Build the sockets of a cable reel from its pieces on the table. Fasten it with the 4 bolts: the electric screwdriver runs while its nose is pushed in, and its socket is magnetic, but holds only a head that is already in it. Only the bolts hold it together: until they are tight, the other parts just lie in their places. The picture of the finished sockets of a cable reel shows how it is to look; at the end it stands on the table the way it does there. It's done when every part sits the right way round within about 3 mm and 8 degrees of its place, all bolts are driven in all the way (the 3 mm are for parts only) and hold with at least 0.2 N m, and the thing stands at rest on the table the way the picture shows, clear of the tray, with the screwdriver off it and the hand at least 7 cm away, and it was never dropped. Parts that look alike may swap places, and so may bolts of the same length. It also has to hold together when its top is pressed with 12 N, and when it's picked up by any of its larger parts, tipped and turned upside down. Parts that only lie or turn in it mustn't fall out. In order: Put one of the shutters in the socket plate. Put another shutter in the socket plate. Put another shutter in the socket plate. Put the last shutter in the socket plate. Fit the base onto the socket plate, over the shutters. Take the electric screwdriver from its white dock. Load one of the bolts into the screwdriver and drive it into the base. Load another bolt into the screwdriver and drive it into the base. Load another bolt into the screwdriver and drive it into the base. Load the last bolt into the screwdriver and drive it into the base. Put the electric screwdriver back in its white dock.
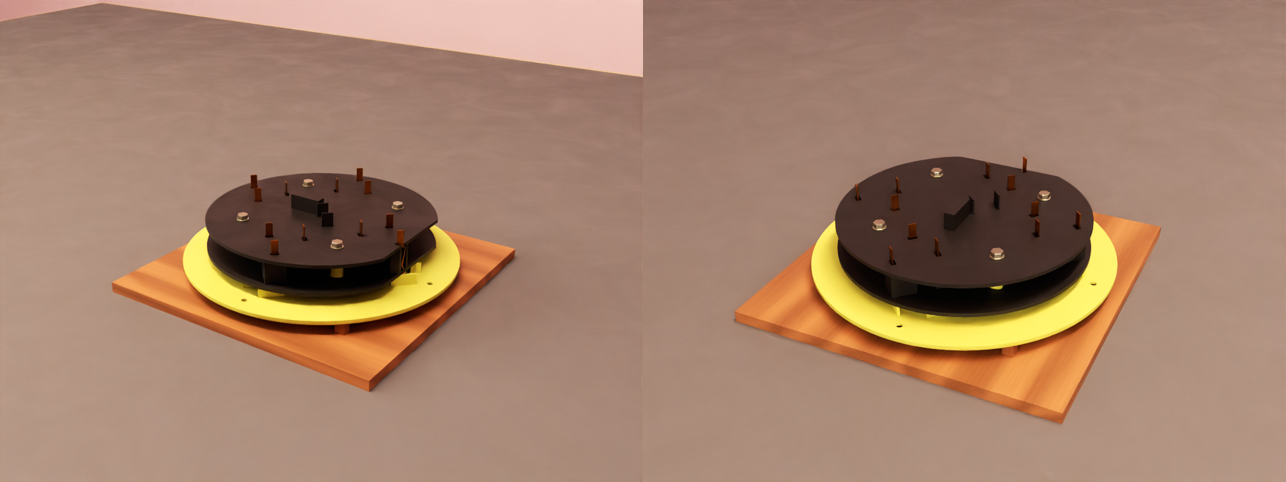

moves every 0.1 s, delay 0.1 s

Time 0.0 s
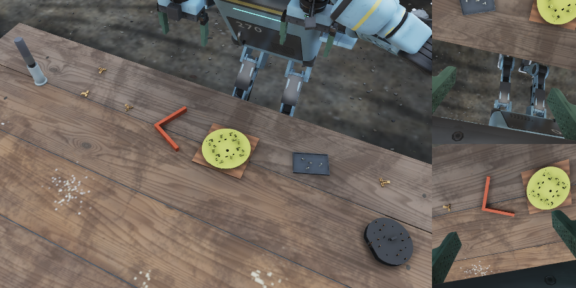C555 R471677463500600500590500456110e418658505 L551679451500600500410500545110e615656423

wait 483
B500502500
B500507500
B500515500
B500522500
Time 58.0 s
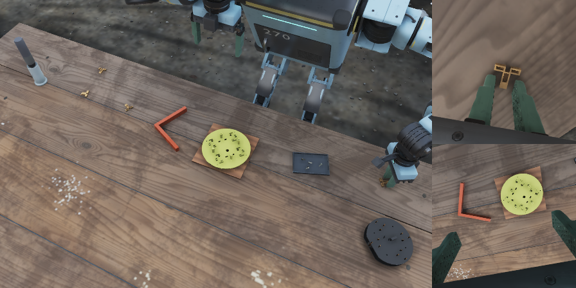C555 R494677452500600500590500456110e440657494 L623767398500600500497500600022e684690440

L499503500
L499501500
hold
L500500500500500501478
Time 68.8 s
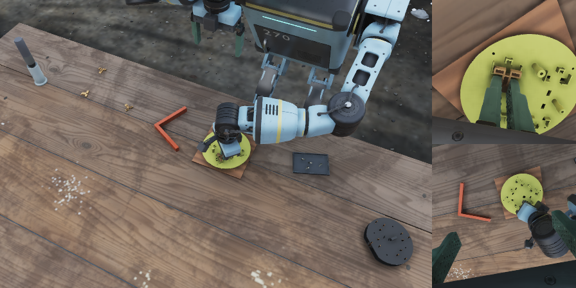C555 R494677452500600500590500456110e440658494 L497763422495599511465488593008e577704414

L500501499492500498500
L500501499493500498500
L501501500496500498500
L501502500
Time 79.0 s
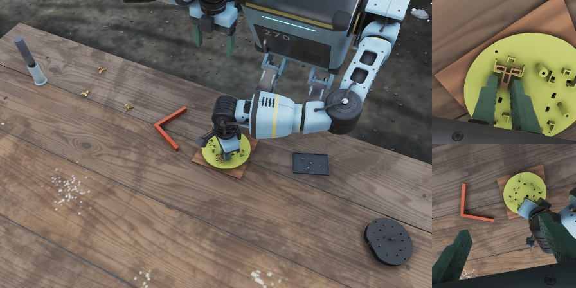C555 R490680453499600500588501453074e437658498 L498762422499600500465500594017e575702415

R460525516500512500500e477503543 L503477499502502505500
R458527517500512500500 L506476497504502508500
R458528517500512500500 L508479495506503510500
R458528516500513500500e484521538 L509479493507503513500
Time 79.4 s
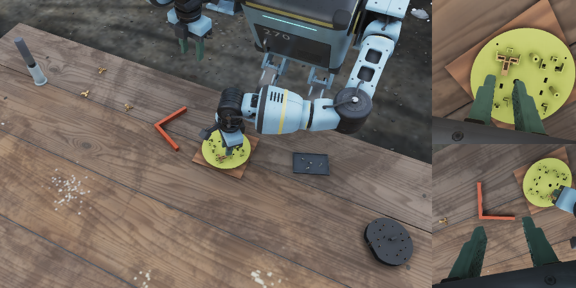C555 R473690459500600500579500439044e427660516 L499753421492600503467494594022e580698412

R457528517500513500500 L511479494507504515500e538502486
R457527517500512500500 L512478494507504516500
R457527516500512500500 L511477494507504516500
R456530517501512501500 L512480494507504515500
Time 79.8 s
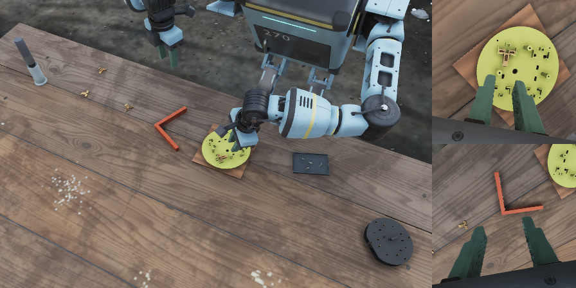C555 R455702466500600500566500425044e421669532 L504743419470595513476479595022e596699406

R456529517500513501500 L512478494507504516500
R457528517500513500500 L512478494506504517500
R457527517500512500500 L512478493506504516500
R457528517500512501500 L512478492506503516500
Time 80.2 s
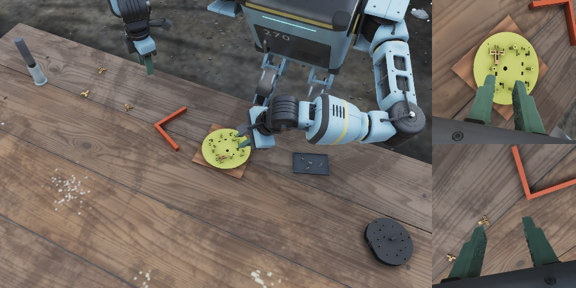C555 R435715473500600500550500413044e419678546 L509734416450583524488466593022e612703405

R456528517500513501500 L512477493506503517500
R456528517500512500500 L512477494506503517500e528509504
R456528516500512500500 L513477493505503517500
R456528516500513501500 L513476493505503517500
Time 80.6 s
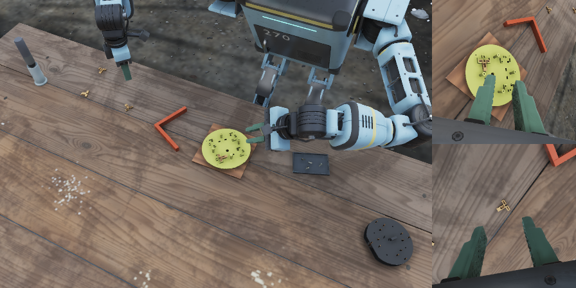C555 R416728481500600500533500406044e419683557 L515724413432565533503457590022e625708407

R457527516500512501500 L513476493505502517500
R457528517500512501500 L512478493505502515500
R458528517500513500500 L510481493504502513500
R458529516500513500500 L507486494503501510500
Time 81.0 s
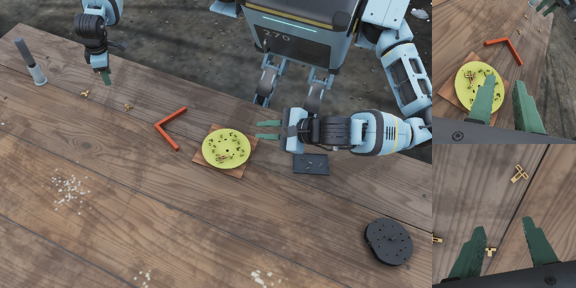C555 R397740488500600501515501401044e420686560 L520713410420544540517453587022e634713410

R458529516500512501500e499502494 L505492497502500507500
R462528514500510501500 L502495499501500504500
R468527511500509501500
R478526507500506501500 L500501500
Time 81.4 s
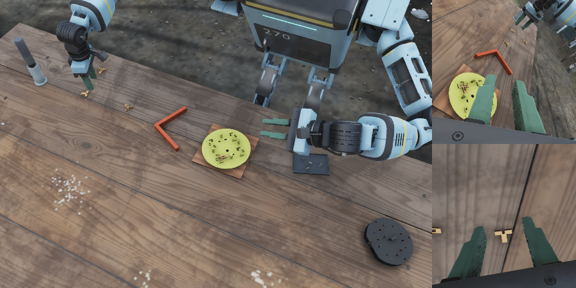C555 R379753494500600501497501400044e420688558 L523708408415534541523453585022e637715412

R489522503499503501500
R496516501
R499510500500501500500
R500505499
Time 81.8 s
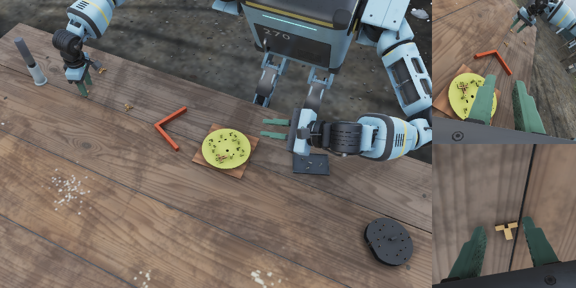C555 R372763497500600500490500400044e419690555 L523709408415534541523453585022e637715412

hold
hold
hold
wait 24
R500502500
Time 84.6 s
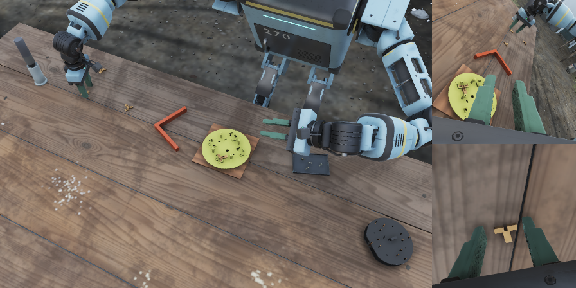C555 R372764496500600501490501401044e419691554 L523709408415534541523453585022e637715412

R500504500
R500507500
R500509500
R500509500
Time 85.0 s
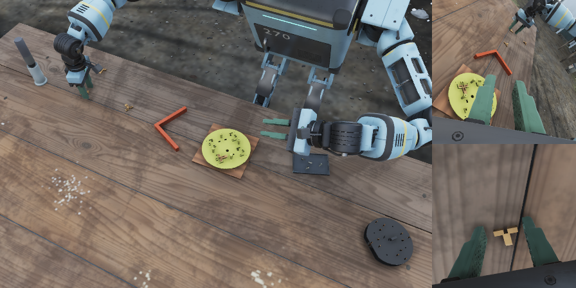C555 R372766496500600501490501401044e419691554 L523709408415534541523453585022e637715412

R500506500
R500503500
hold
hold
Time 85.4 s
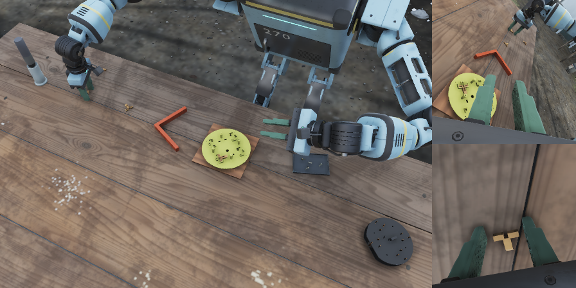C555 R372768497500600501490501401044e419692553 L523709408415534541523453585022e637715412

R500500500500500500460
R500500500500500500460
R500500500500500500463
hold
hold
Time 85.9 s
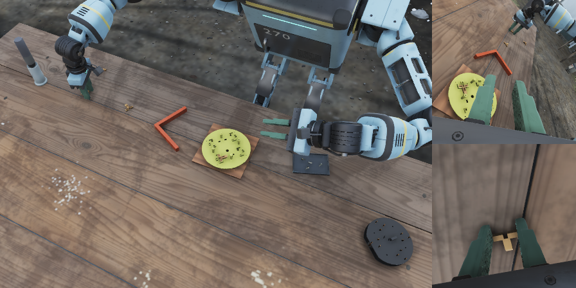C555 R372768497500600501490501401029e419692553 L523709408415534541523453585022e637715412

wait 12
R500498500
R500495500
R501489499
R503484498499501499500
R509480494498502497500
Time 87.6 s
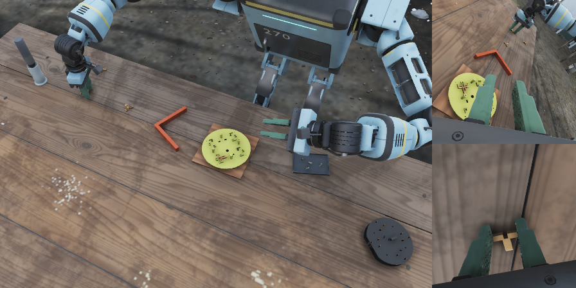C555 R372766496500600501490501401029e419691554 L523709408415534541523453585022e637715412

R516479490497503494500
R527481483496504490500
R535483477495506487500
R541485474494507485500e499495498
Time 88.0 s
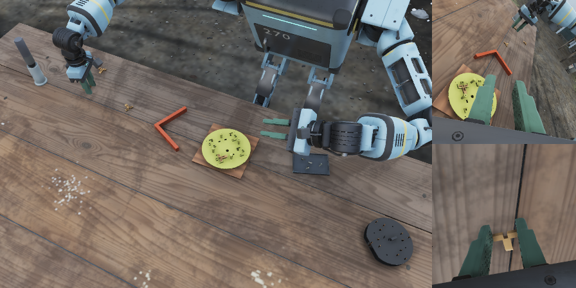C555 R379757492509600496485497401029e419690556 L523709408415534541523453585022e637715412

R544486472494508484500
R545485472494508483500
R545486471494507483500
R544486471495507483500
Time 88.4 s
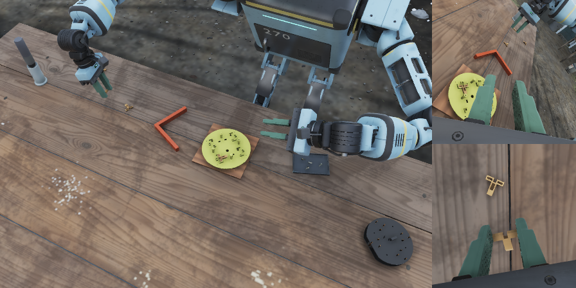C555 R399750480530594486473494404029e419689555 L523709408415534541523453585022e637715412

R544485472495507483500
R544485472495507482500
R544484472496506482500e499500493
R544484472496506482500
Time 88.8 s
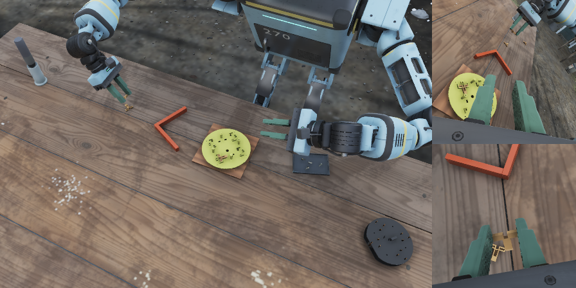C555 R418744468551582475461496408029e419690553 L523709408415534541523453585022e637715412

R543484472496506482500
R543484472497506482500
R543483472498505482500
R542483473498504482500e499503487
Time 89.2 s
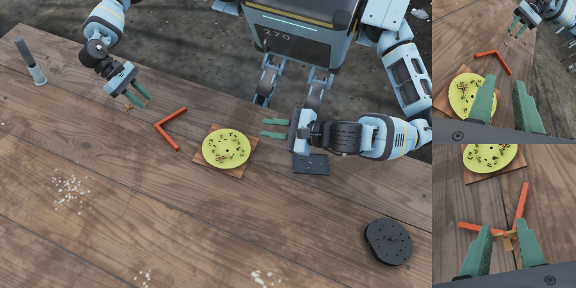C555 R438737456569565467453504412029e419691549 L523709408415534541523453585022e637715412

R542484473497504481500
R542483473497504481500
R542483473498504481500
R542483473499503481500
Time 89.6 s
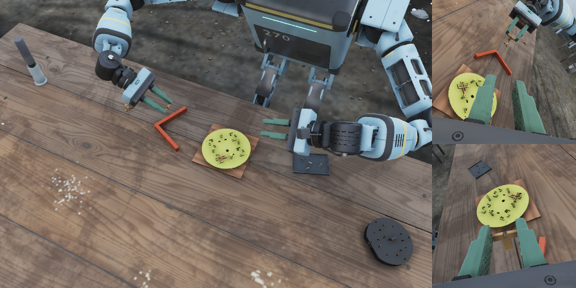C555 R457729444582542461451515414029e419694542 L523709408415534541523453585022e637716412

R541483473499503481500e503511478
R542483473499502481500
R542484474499502481500
R541484474499501481500
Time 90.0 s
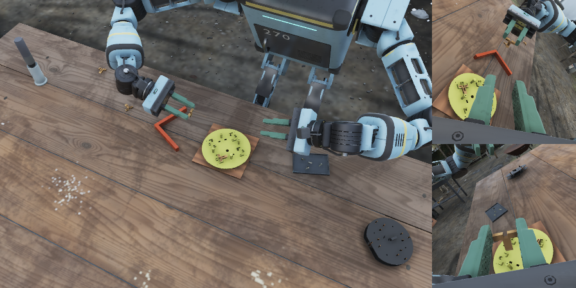C555 R475721433589517457454529416029e420699532 L523708408415534541523453585022e637715412

R540482474498501481500e509521471
R541483474498500482500
R541483474499500482500
R539483475499499482500
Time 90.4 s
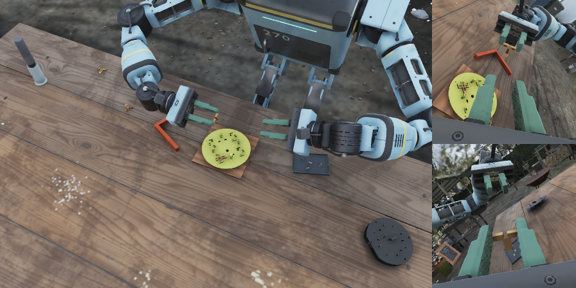C555 R494714421590491457463539416029e424709519 L523709408415534541523453585022e637716412

R536485477499499484500
R530487481499499487500
R523490485500500491500
R515494491500500495500
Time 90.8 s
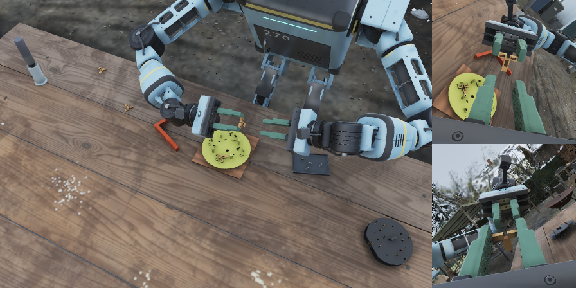C555 R509707412586470459475546415029e434720506 L523709408415534541523453585022e637716412

R508496495e505499493
R504499498
hold
hold
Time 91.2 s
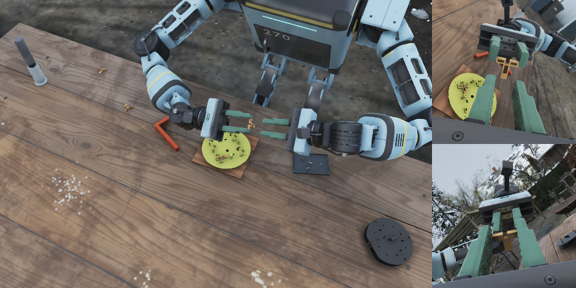C555 R514705409584466459477547415029e437721503 L523709408415534541523453585022e637715412

hold
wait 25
L499500501
L496501502
L493503504
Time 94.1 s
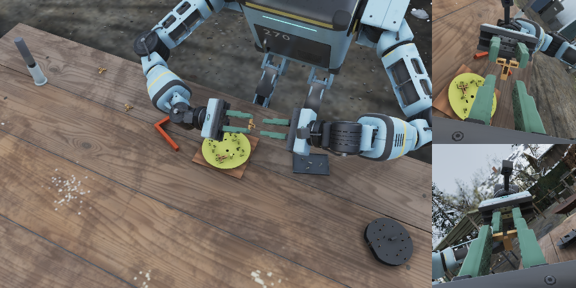C555 R514705409584466459477547415029e437721503 L523709409415534541523453585022e637716412

L491504505500501500500
L490505506
L491504505
L492504505
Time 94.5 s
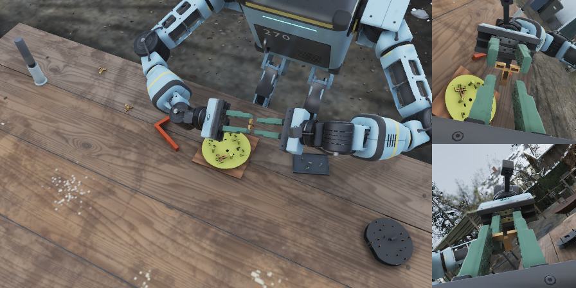C555 R514705409584466459477547415029e437721503 L518711411416534542524453585022e634717411

L494503503
L496502502
hold
hold
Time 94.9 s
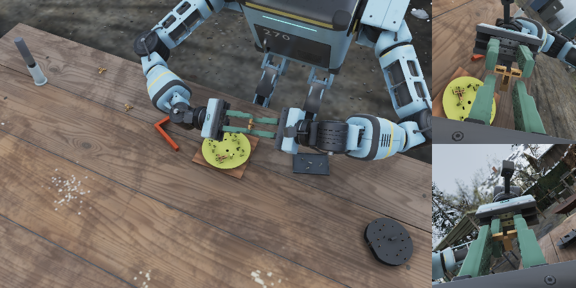C555 R514705409584466459477547415029e437721503 L516712412416534542524453585022e632718411

L500500500500500500478
hold
hold
hold
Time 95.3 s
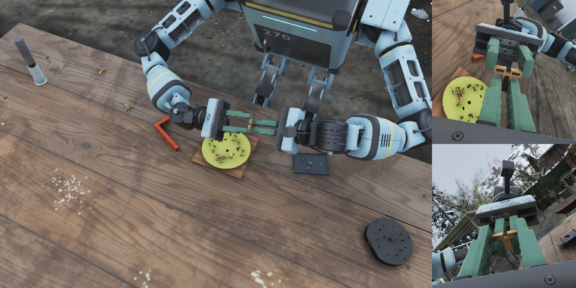C555 R514705409584466459477547415029e437721503 L516712412416534542524453585008e632718411

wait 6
R500500500500500500515
hold
hold
hold
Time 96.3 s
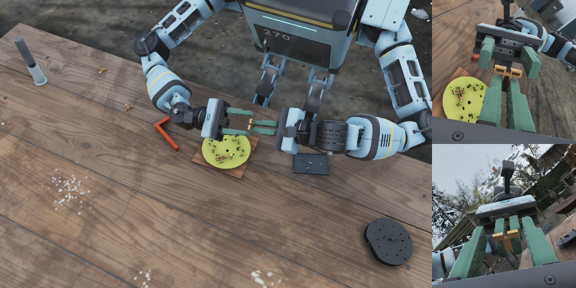C555 R514705409584466459477547415044e437721503 L516712412416534542524453585008e632718411

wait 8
R498501501 L502499499
R495502503 L505498498
R490504505 L506499498500500499500
R486506508500500500478 L506502498500500497500
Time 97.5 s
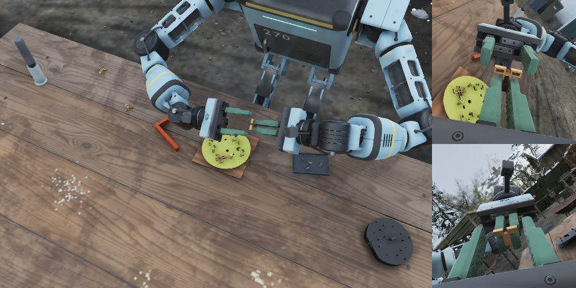C555 R513706410584466459477547415044e437721504 L517711411416534542524453585008e633717411

R480509511501500502500 L502507501499499493500
R476511514502500505500 L497512505498499489500e496486494
R473513517504500508500 L490518510497499485500
R473514519505500511500 L485523514496498483500
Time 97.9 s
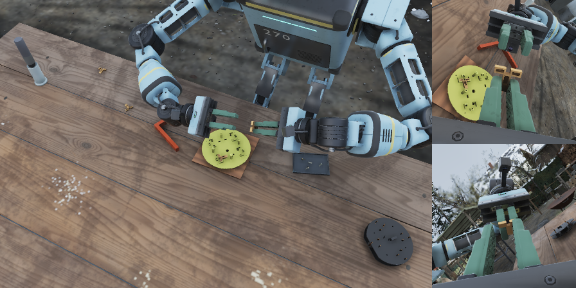C555 R503710415586471458475548416022e432720510 L517715413420545541517452586008e633714410

R472516520506500514500 L484525516496498482500
R471516521507500517500e482468524 L484525515496498482500
R471517522508499517500 L484525515496498482500
R471517522508500517500 L484525516495497482500
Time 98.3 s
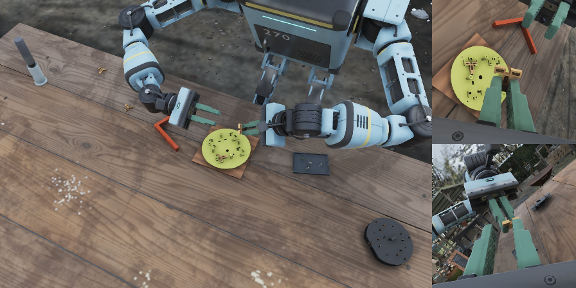C555 R491717424590495456464549421022e424709521 L510726419435567536502454589008e622708407

R471517522508500517500 L485525516495497482500
R470516522508499517500 L485524516495497483500
R470517522508499517500 L485524515495497483500
R470517522507499518500e496479518 L485524515495497483500e458487505
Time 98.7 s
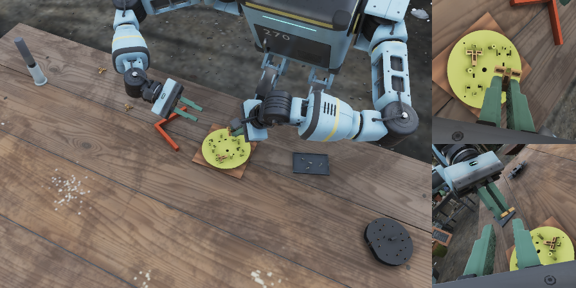C555 R478724433587523457452547426022e420698531 L503737426454584528486462591008e607704405

R471517522507499517500 L485523516495497483500
R470516522508500517500 L485522515494496483500
R469517523508500517500 L485523514494496483500
R468516523508499517500 L485522514494497484500
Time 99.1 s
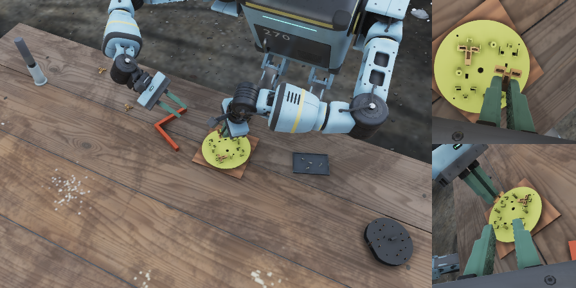C555 R464732443578549461440540431022e418691539 L497747433476595519473475593008e588700409

R468516523508499517500 L488522512495497487500
R468515523508499517500 L491522509496498491500
R468515523508499517500e500491511 L495520505497499494500
R467515523508499517500 L497517502e491504506
